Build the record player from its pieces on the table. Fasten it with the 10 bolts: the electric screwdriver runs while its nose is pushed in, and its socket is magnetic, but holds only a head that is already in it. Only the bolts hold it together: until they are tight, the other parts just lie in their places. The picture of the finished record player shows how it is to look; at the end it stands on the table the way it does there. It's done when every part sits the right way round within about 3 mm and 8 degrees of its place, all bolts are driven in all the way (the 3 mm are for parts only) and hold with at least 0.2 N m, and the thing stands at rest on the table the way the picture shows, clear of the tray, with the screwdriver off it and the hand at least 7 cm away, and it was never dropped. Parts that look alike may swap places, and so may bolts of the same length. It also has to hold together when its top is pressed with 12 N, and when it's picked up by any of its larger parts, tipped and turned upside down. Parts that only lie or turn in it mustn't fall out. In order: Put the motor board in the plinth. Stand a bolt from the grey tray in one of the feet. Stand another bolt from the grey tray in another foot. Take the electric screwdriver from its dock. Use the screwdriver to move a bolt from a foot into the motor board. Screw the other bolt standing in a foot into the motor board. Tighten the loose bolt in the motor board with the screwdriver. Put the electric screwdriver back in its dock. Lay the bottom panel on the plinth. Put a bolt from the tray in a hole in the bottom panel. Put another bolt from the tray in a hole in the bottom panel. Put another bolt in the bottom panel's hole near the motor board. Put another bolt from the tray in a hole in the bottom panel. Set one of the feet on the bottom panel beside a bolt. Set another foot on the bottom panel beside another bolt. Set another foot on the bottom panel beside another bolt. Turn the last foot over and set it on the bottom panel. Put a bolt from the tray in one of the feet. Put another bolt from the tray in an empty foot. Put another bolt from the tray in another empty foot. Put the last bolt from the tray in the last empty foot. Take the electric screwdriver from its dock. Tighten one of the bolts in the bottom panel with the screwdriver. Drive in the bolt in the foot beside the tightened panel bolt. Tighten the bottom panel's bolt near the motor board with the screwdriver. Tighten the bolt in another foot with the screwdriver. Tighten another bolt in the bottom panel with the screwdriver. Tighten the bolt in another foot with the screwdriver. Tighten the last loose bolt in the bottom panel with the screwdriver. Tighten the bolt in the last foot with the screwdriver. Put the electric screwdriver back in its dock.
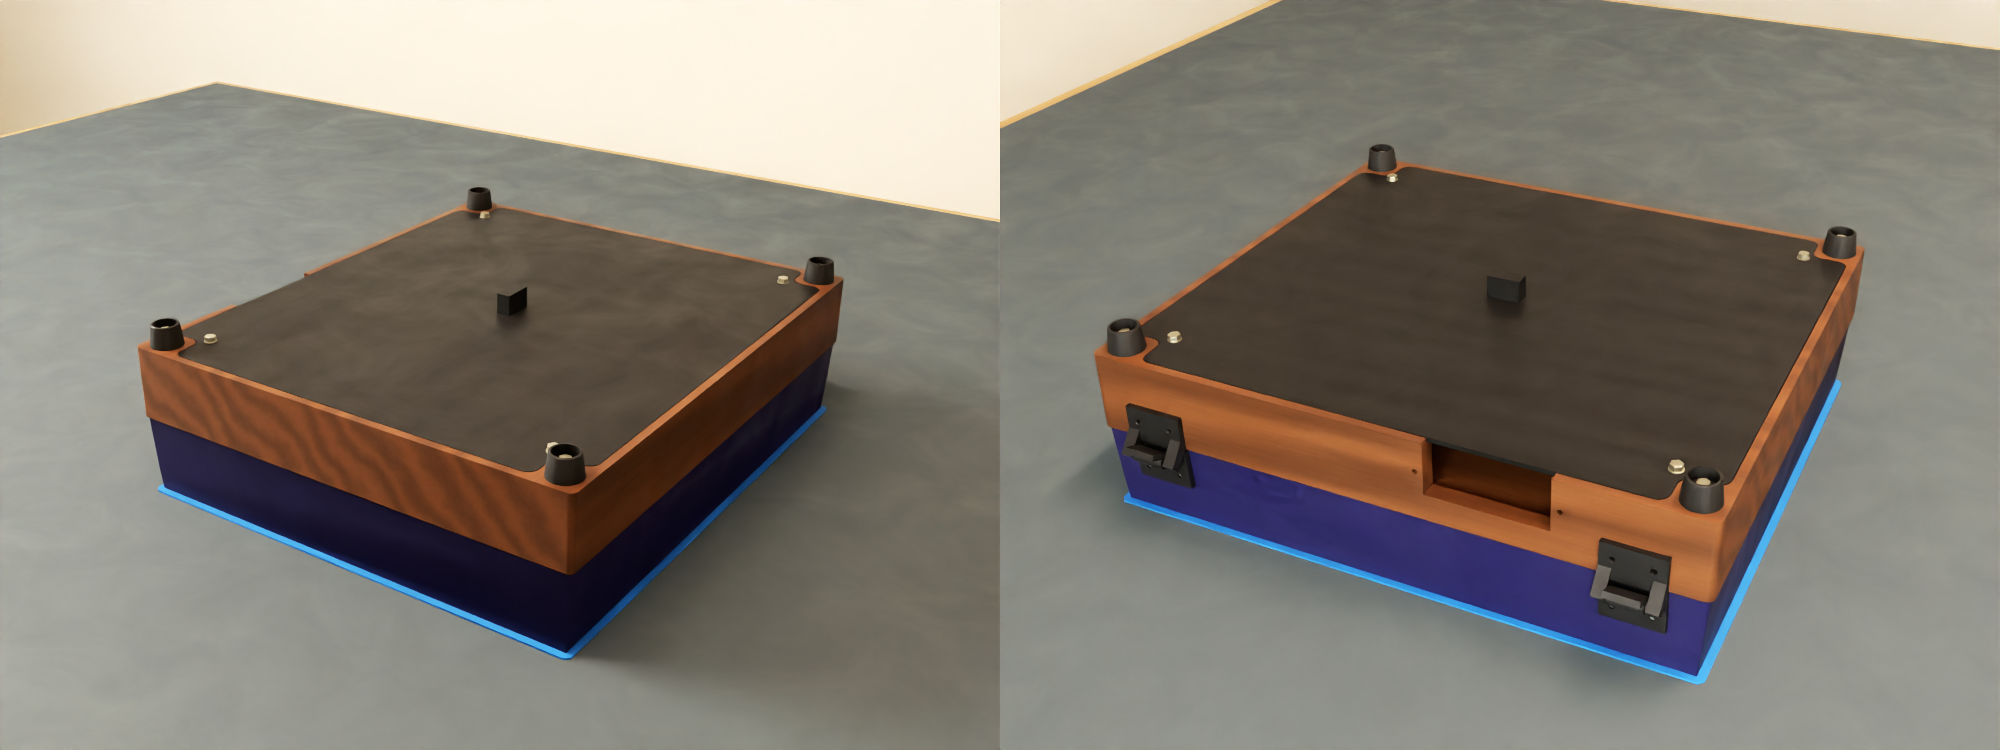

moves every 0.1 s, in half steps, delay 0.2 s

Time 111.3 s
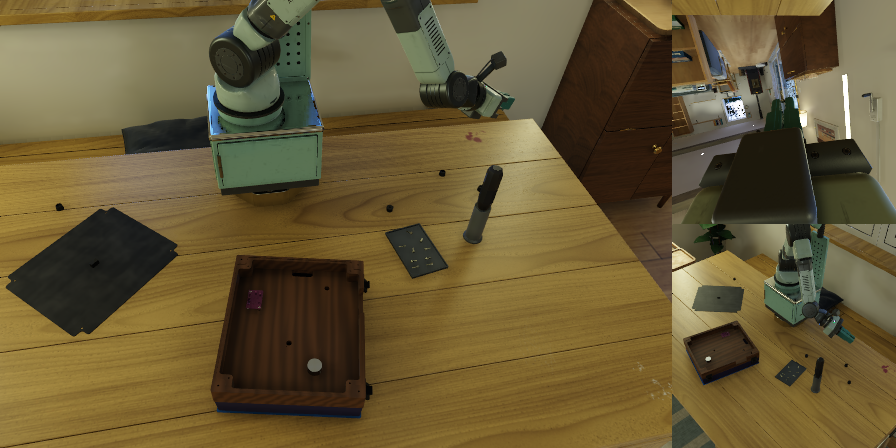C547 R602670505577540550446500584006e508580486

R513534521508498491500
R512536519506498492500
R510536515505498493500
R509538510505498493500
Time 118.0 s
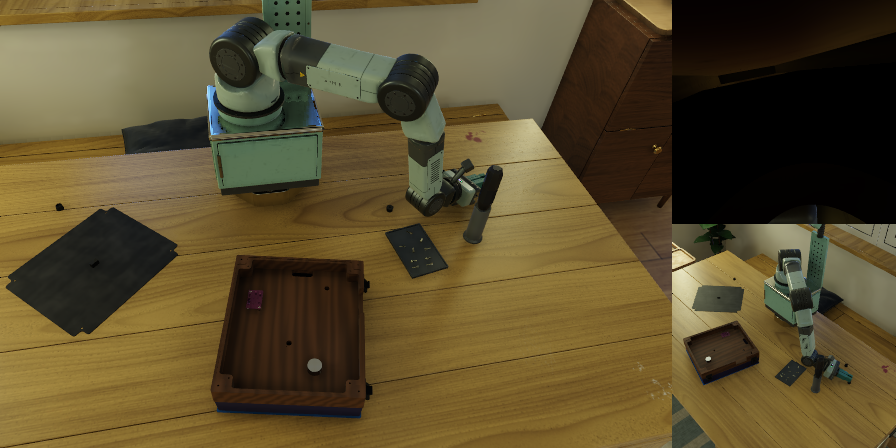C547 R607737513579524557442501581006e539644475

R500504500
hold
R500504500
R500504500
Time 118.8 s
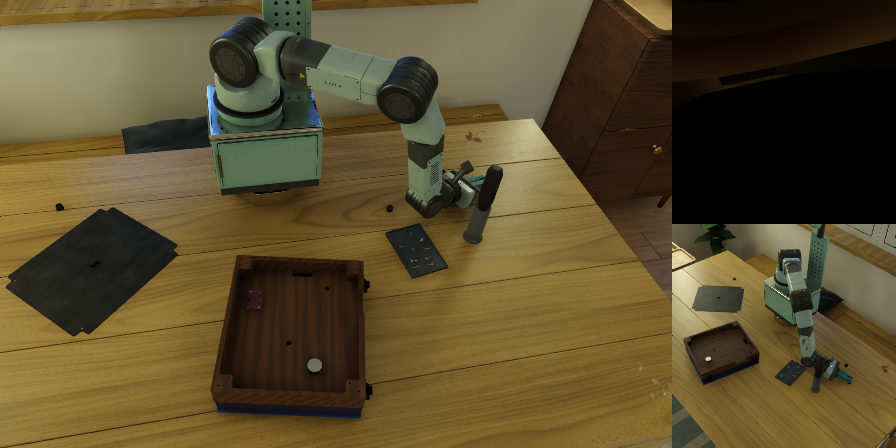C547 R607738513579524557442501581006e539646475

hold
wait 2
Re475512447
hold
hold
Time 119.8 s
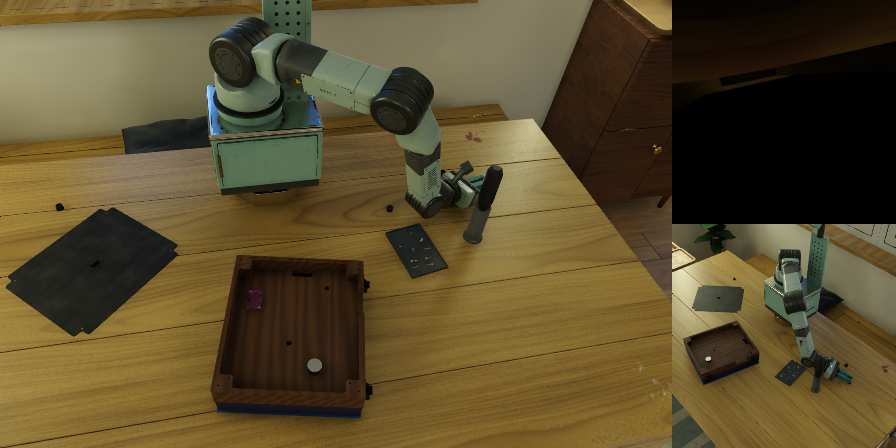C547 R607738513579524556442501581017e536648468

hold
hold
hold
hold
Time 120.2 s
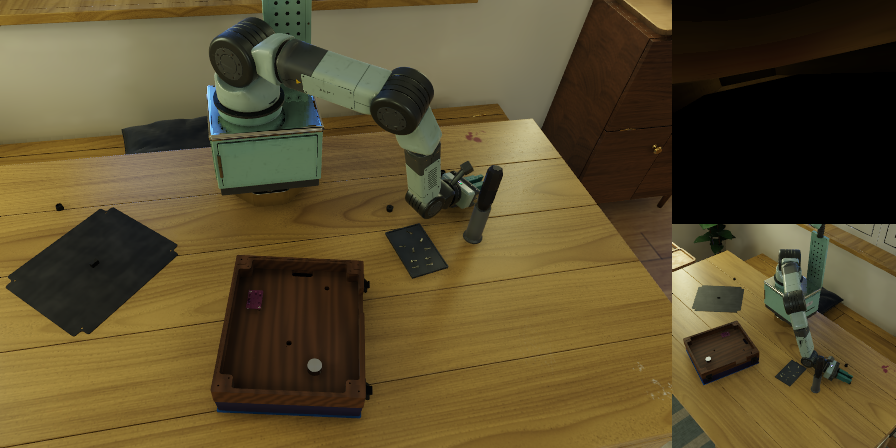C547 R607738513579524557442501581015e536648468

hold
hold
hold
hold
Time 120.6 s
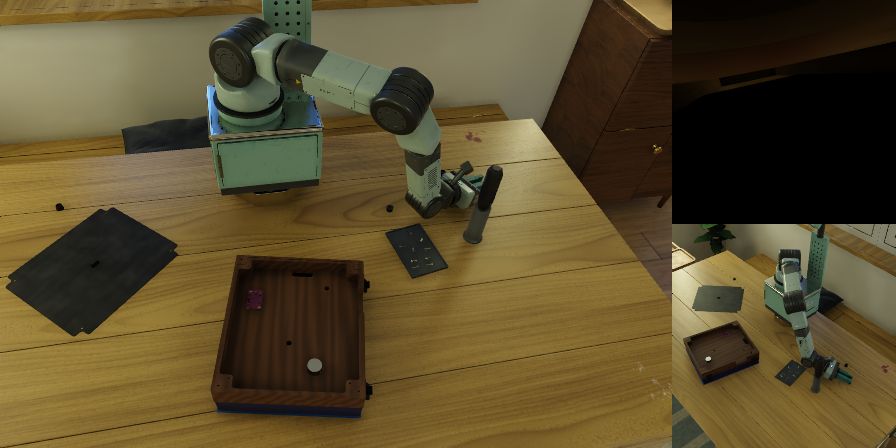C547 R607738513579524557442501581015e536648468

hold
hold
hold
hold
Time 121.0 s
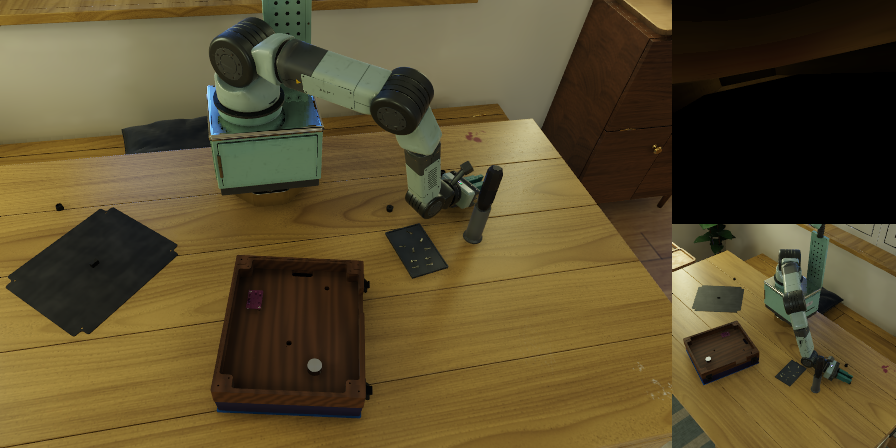C547 R607738513579524557442501581015e536648468

hold
hold
hold
hold
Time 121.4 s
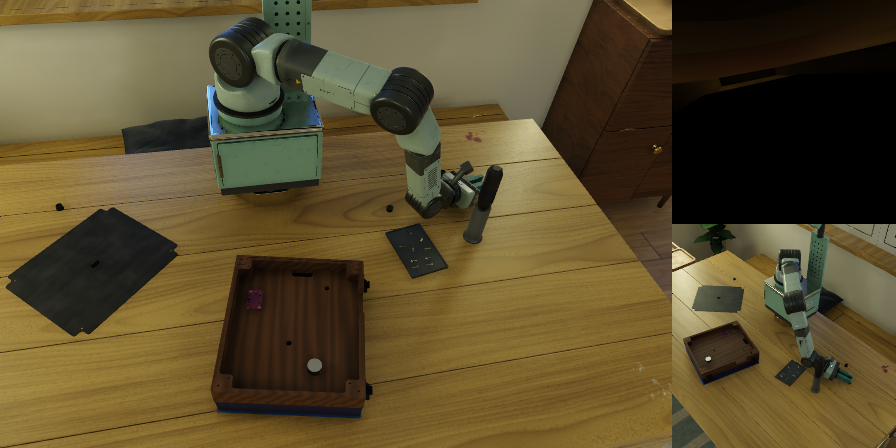C547 R607738513579524557442501581015e536648468

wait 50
R500488500
R499470499
R482458495495502507505
R450462486488504516500
R419474478483504526504
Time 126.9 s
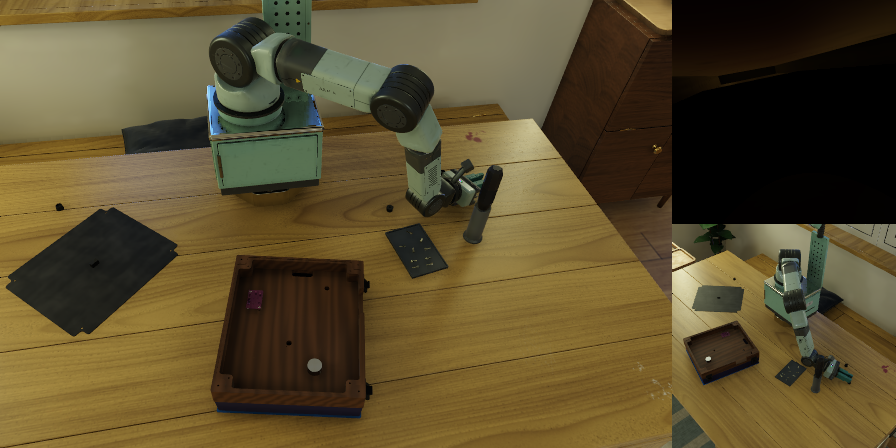C547 R607736513579524557442501581015e535645468

R398486473480504531500
R390494472477504534500e478404514
R384494475475500535500
R382494479475488535504
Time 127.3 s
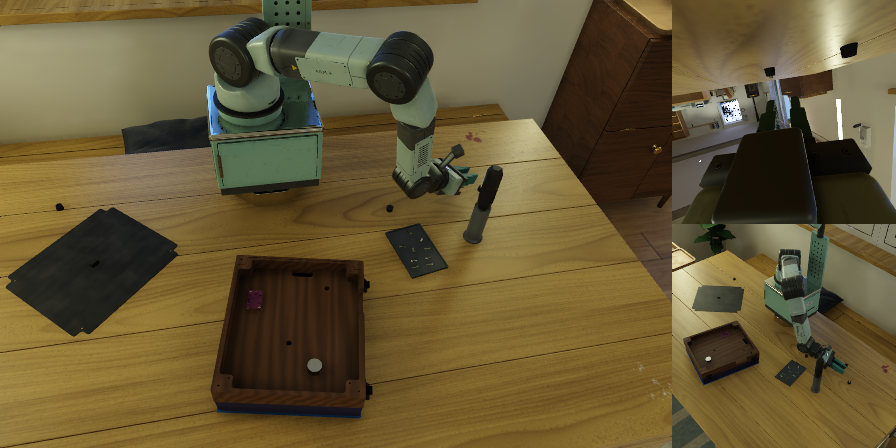C547 R593730510575542551444500583020e531626467

R382496479474474537500
R395498481473460532505
R416498484473448527500
R437500483476438521500e485464516
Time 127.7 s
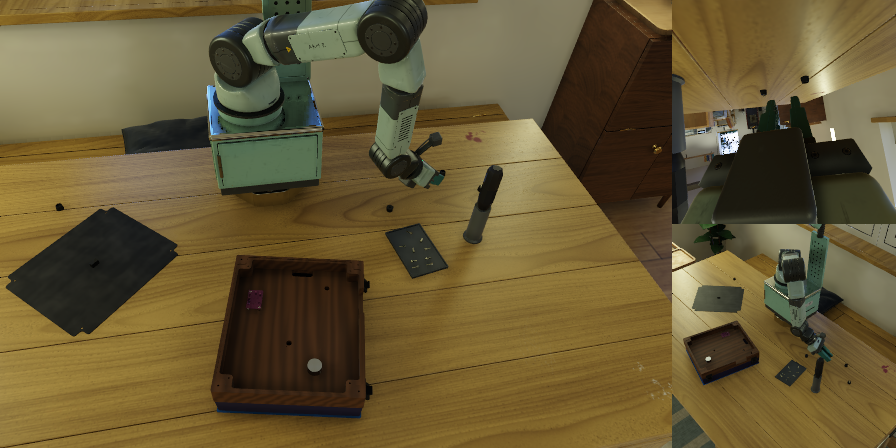C547 R569728505559567546438501578023e526608471

R456500483479434516500
R468502483482434510500
R478502482484432506500
R485502484486430505500
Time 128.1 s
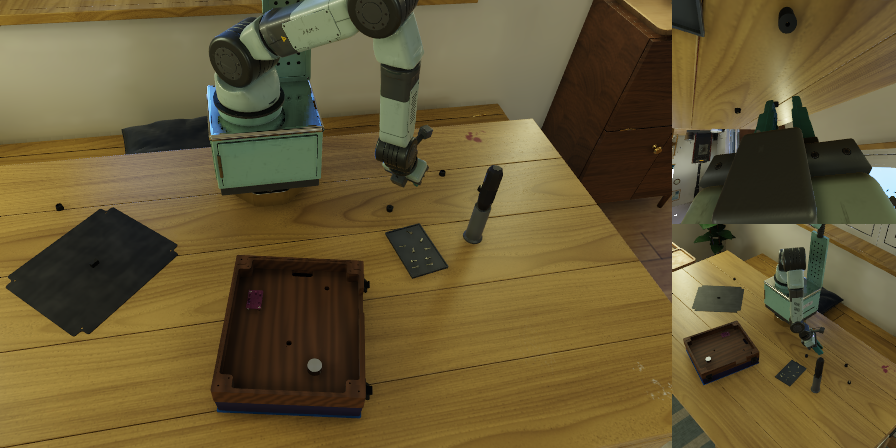C547 R555728502528582551412501548024e522600474

R491502484487430503500e532510560
R495502483490430501500
R497504481490430498500
R498504480490434498500
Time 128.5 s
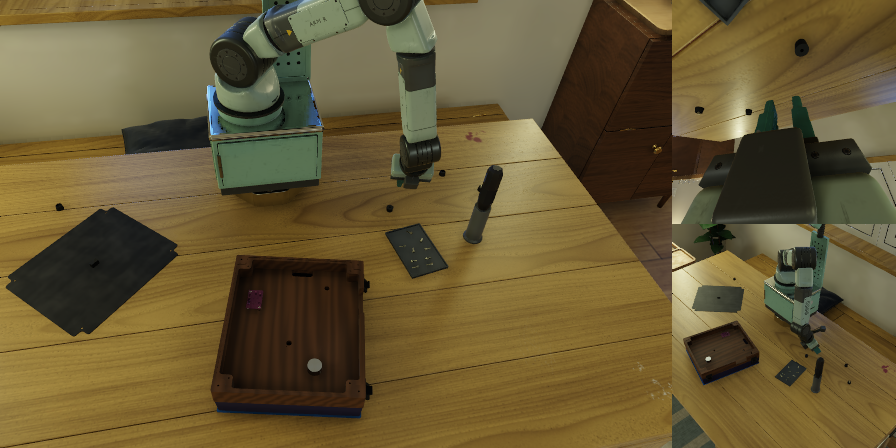C547 R552728499501587549400500502024e527600484

R498502480492432497500
R500502479492432497500
R501502480493432495500
R503504482492434494500e512506535
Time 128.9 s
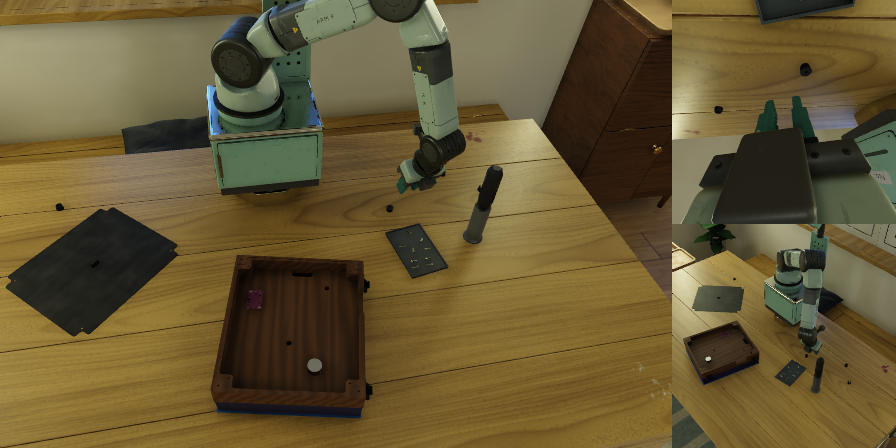C547 R551729495481590539411501455024e531603491

R503504479493434493500
R503502479493434493500
R503502479496432493500
R504502480498432491500
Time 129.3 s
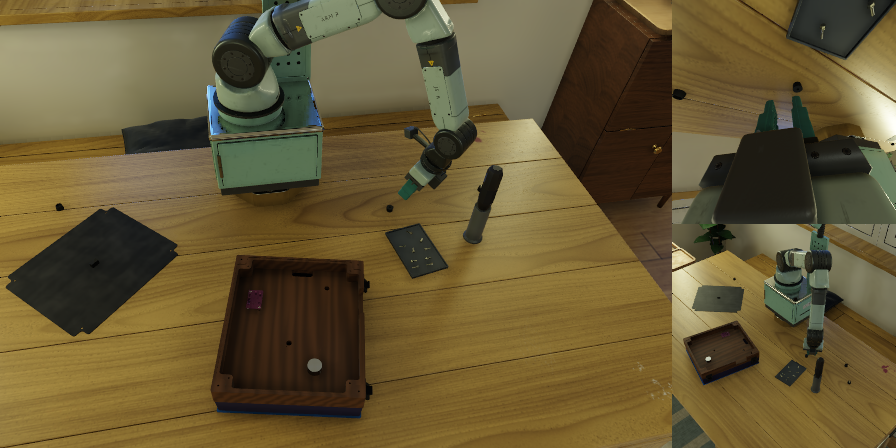C547 R552729490470593522442501418024e533604498

R506502479498432491500
R506500479498434491500
R506500479499434490500
R507502481501434492500
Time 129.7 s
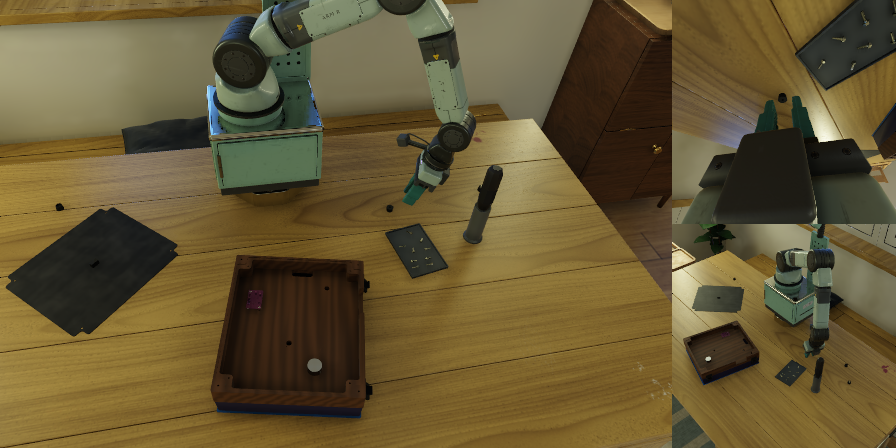C547 R552730486469595505487501401024e533603500

R507502481503432492500
R507500481503432492500
R507500481503434492500e490488495
R507502483503432492500
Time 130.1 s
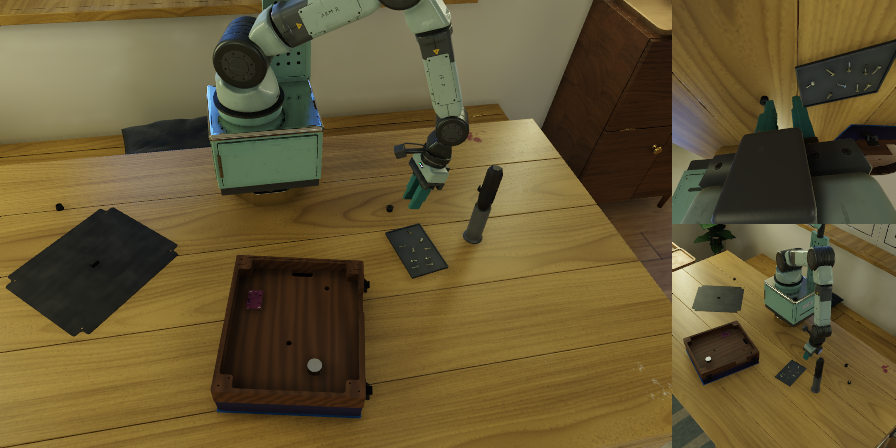C547 R554730482477597492535501406024e532601501

R507502483506432492500
R507502483507432493500
R507500483507432496500
R505502485507432496500
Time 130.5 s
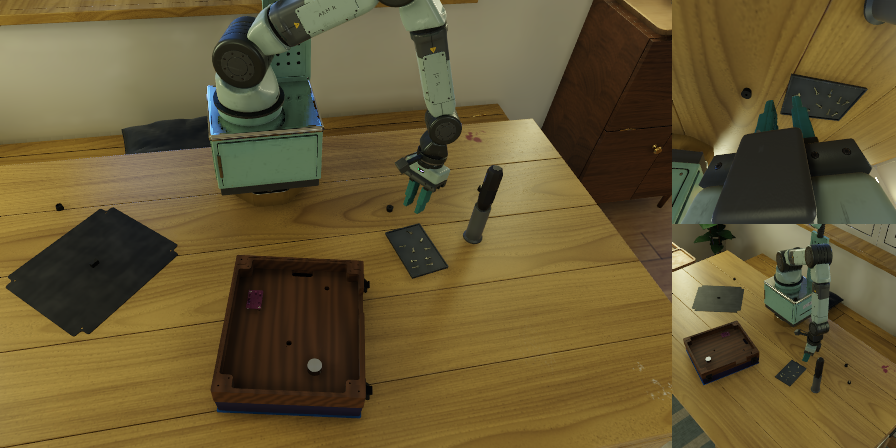C547 R555730478488598486574500433024e530598498

R505500485509432498500
R505502485509434498500
R504500486509434498500
R502502487510434499500
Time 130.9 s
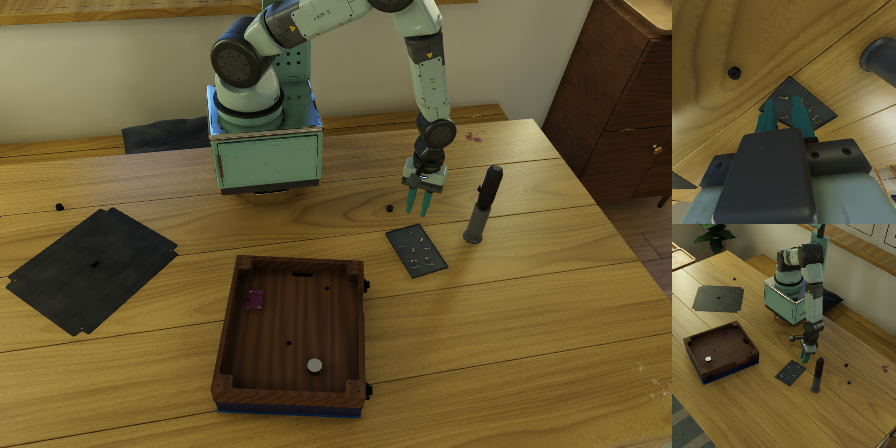C547 R556730475497599488597500476024e527597489

R502500485510432502500
R502502485508434503500
R501502486508432503500
R499502487508434503500e476518443
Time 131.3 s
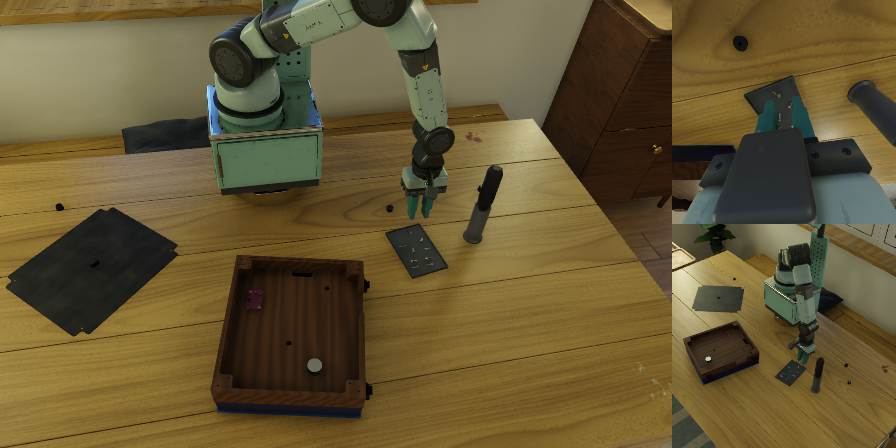C547 R557731472501600495597500523024e522598476

R498502486507436505500
R499514487507444505500
R499532490504456504500
R499542496503472503500
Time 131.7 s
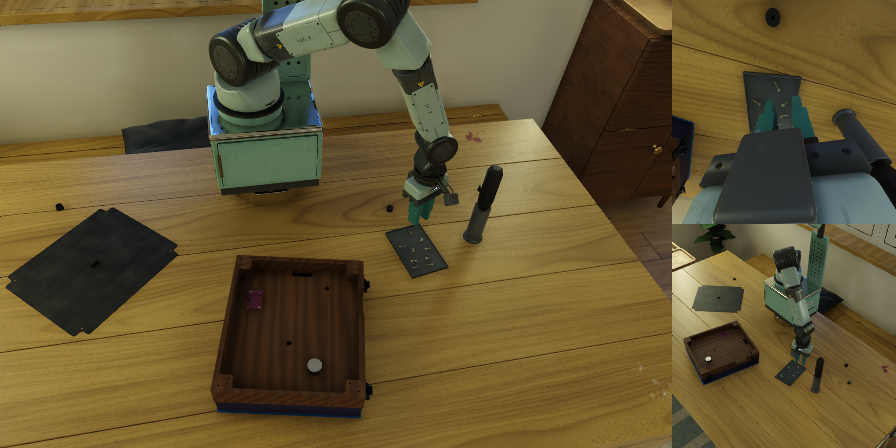C547 R557731469500600500576500565024e517601465

R500540500
R500530500
R501514499
hold
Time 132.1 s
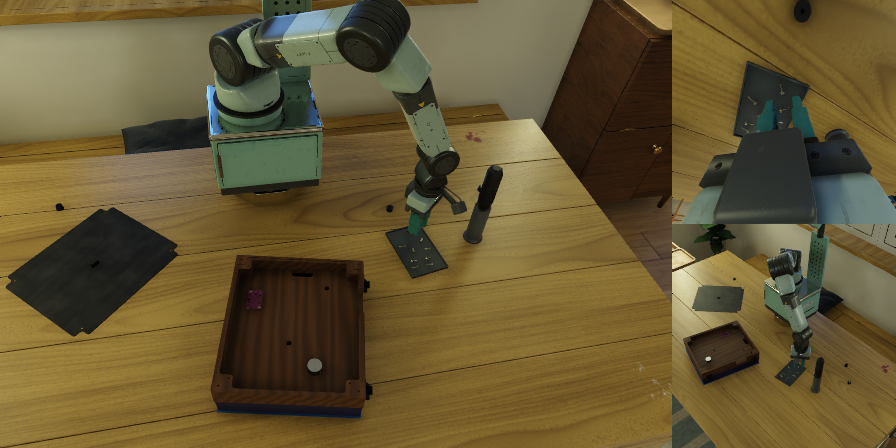C547 R557738468497600502559500580024e518609459

hold
hold
hold
hold
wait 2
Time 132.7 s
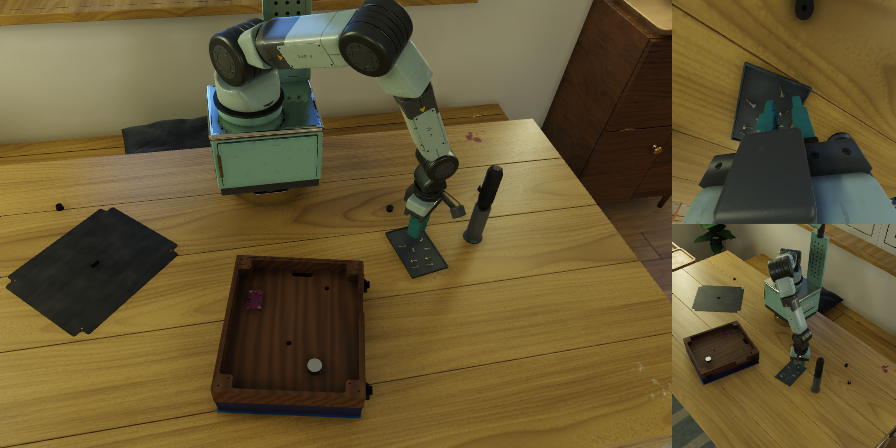C547 R557740468497600502560500580024e519610459

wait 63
R500500500500498500486
R500504500
R500508500
R501510499
R501508499
R500508500
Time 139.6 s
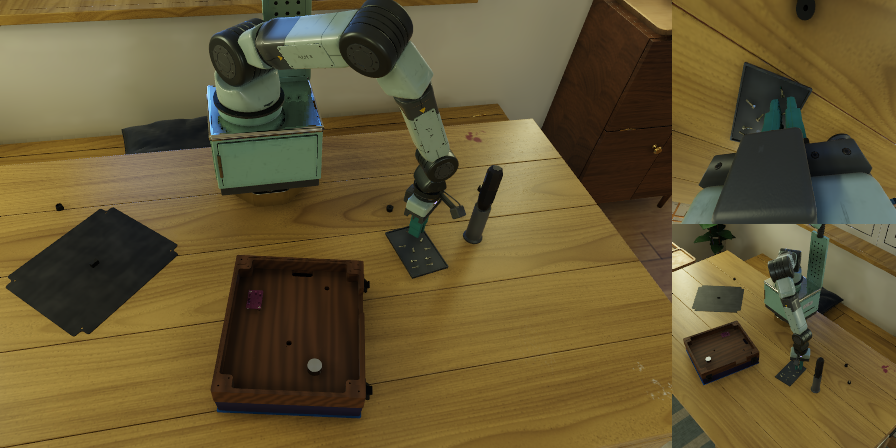C547 R557741468497600502559500581010e519611459

R499508501
R499508501
R500508500
hold
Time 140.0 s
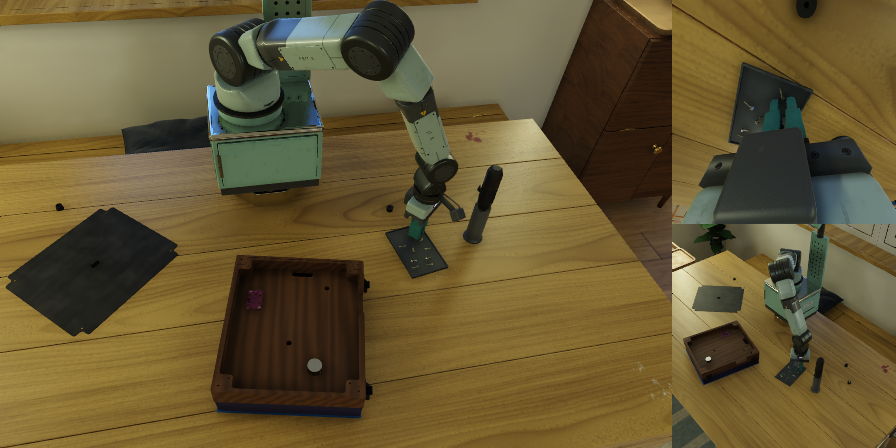C547 R557742468497600502559500581010e520612459

R500504500
R500504500
R500504500
R501504499
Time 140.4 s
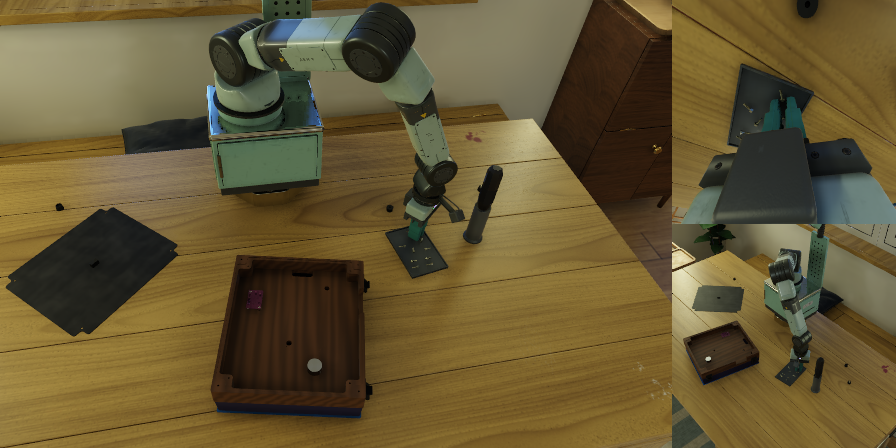C547 R557743468497600502559500581010e520613459

hold
R500500500
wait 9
R500500500500500500490
hold
hold
hold
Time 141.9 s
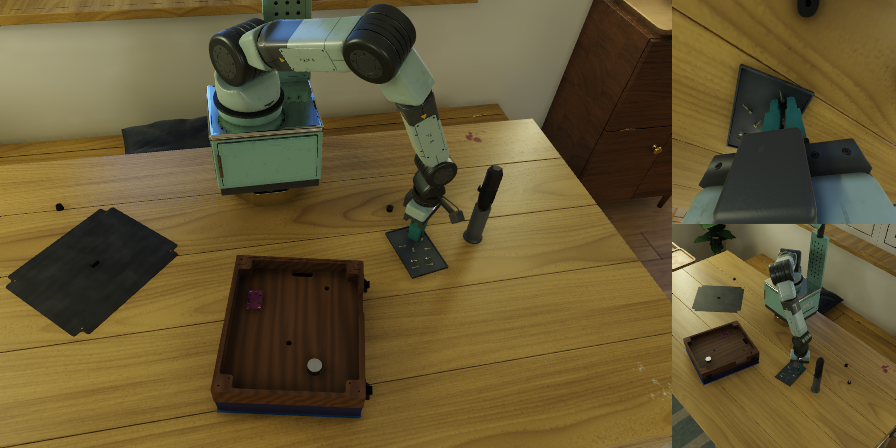C547 R557744468497600502559500581010e520614459

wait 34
Re488508481
Re479516465
Re475522460
R500494500e478516466
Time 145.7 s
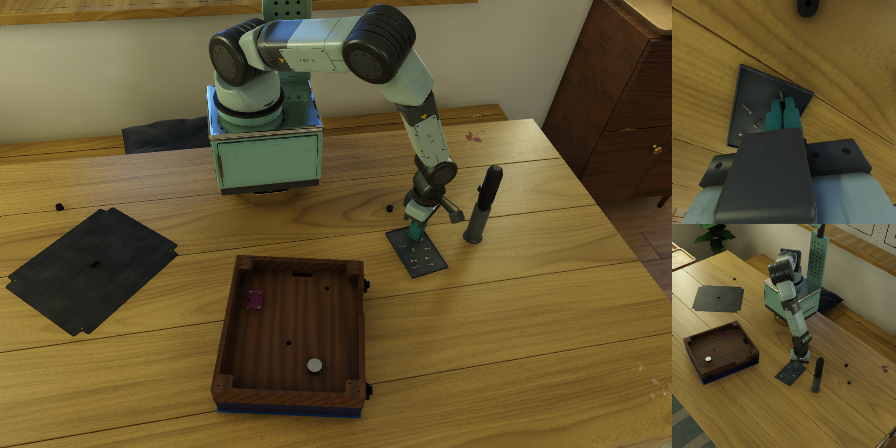C547 R557744468497600502559500581006e520614458

R500478500
R503458503499500499500
R512438513493506493500
R524436524487512485500e500432548
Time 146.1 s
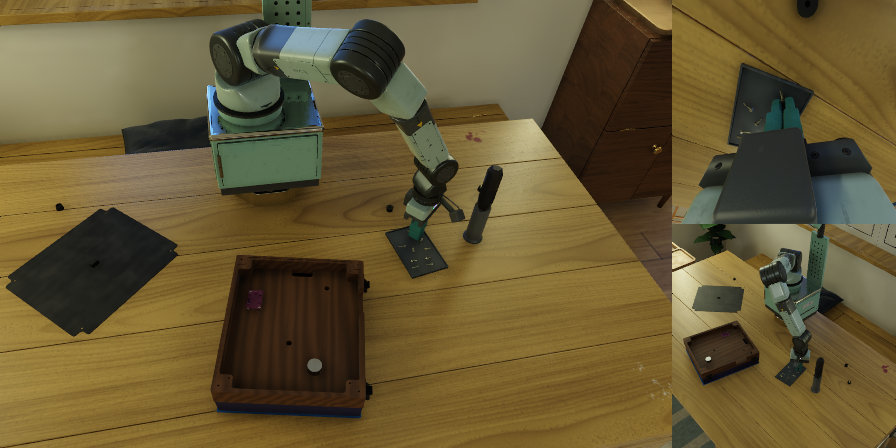C547 R557742468497600502559500581006e515616451

R533460535481516479500
R539482541477520475500
R538492543476522473500
R537494548475522474500
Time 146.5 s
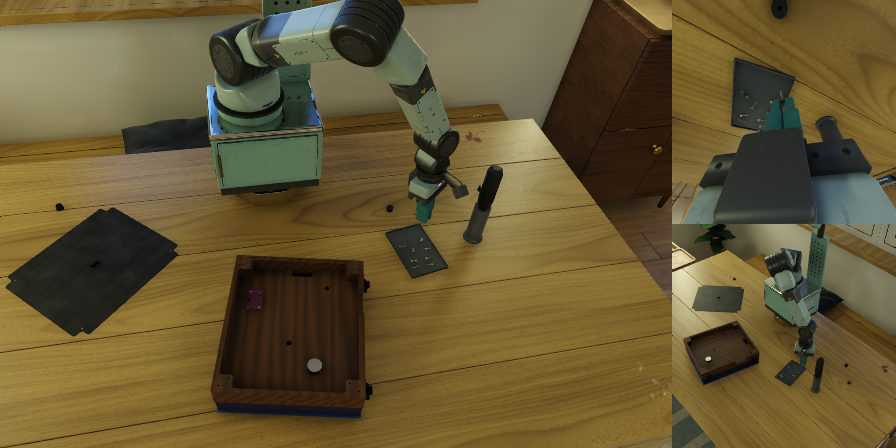C547 R561731472507600493565501576006e516604461

R533496546474522477500
R534496547473522476500
R538494555466526471500
R540492566459530469500
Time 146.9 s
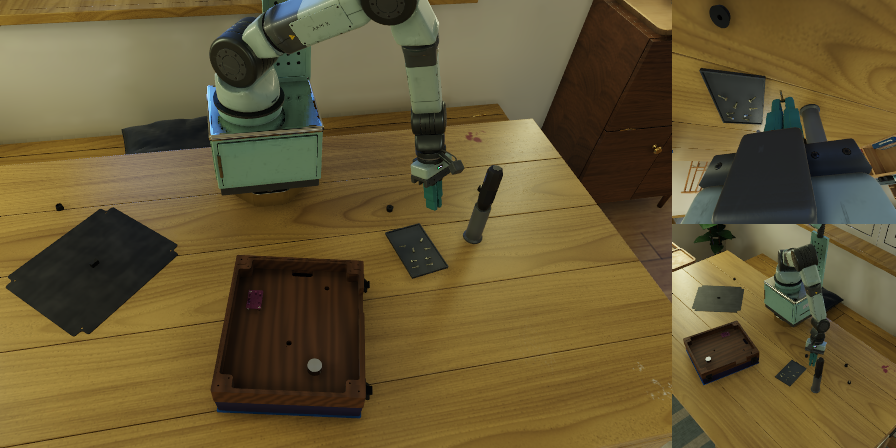C547 R569730481521594475575501566006e527599486

R540490582452534470500
R533490586451534472500
R527490591448534474500
R521490593446534478500
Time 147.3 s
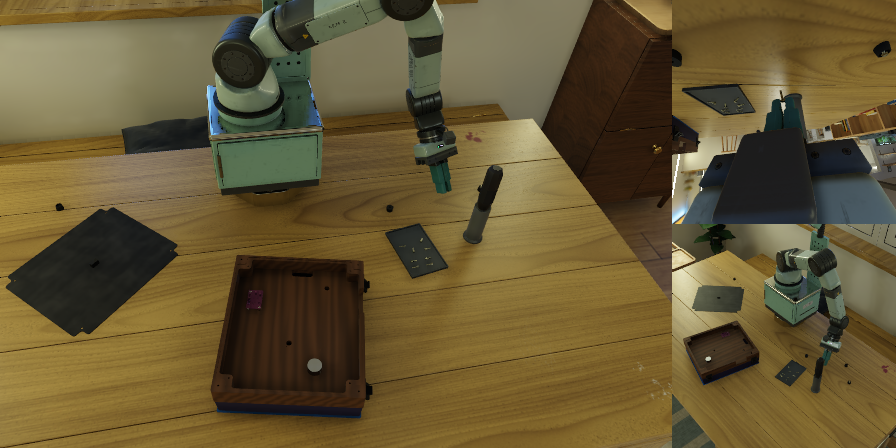C547 R577729494530578445587501549006e536607505

R514490592446534484500
R508492584450532486500
R503502572459526490500
R501516555469518495500
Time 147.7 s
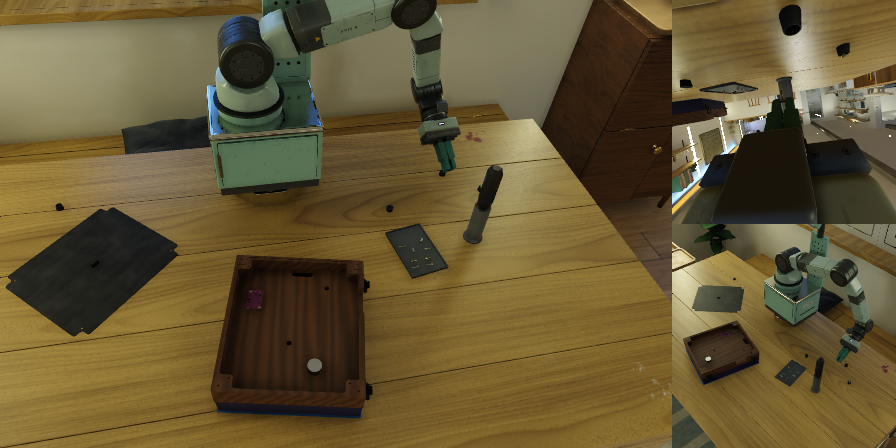C547 R582726513523547415596500527006e541627534

R499528533482510497500
R499536514492504499500
R498536504497502500500
R499534501
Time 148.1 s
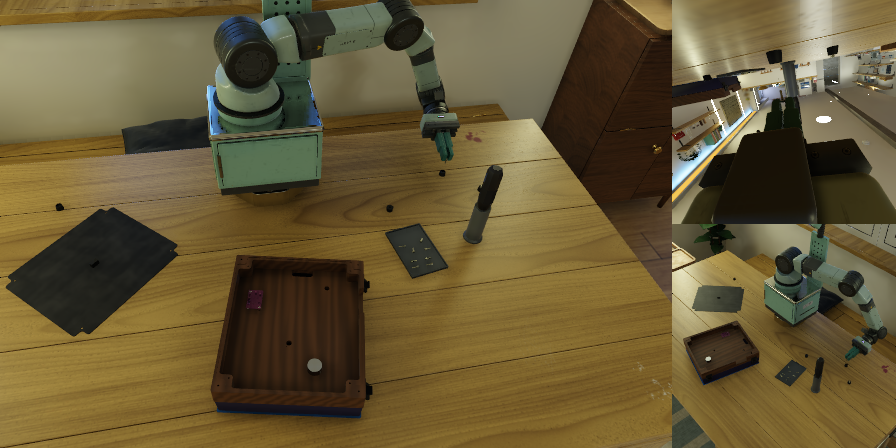C547 R582729525512525404599500513006e539648549

R500522500
hold
hold
hold
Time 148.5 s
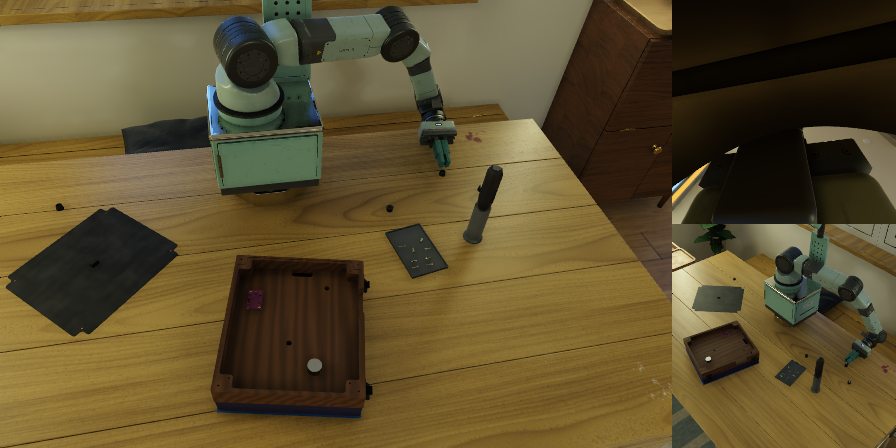C547 R582735525511524404599500512006e539656550

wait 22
R501502501
R503504500
R501504499
hold
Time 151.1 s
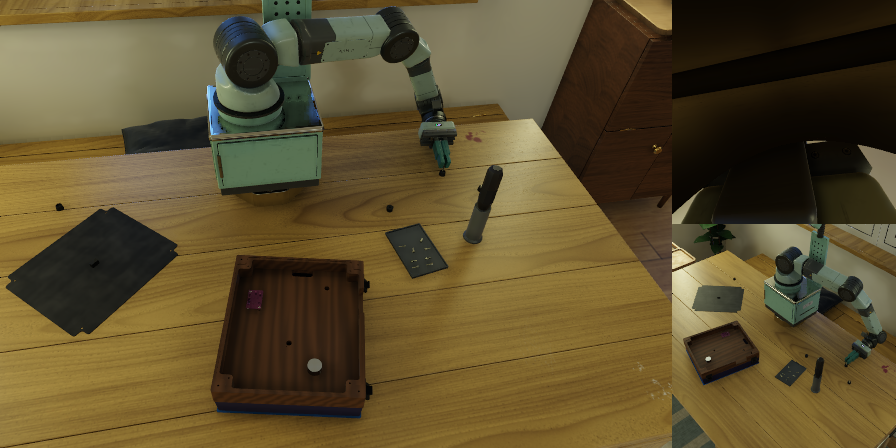C547 R582735526512524404599500512006e539656550

R500502500
hold
hold
hold
hold
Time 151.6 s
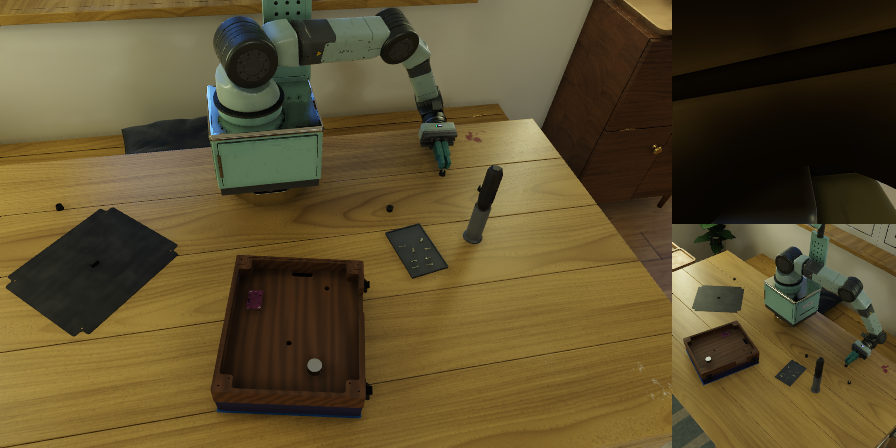C547 R582736525512524404599500512006e539657550

hold
hold
hold
R501502499
R501504499
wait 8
R499500501
hold
R500500503
hold
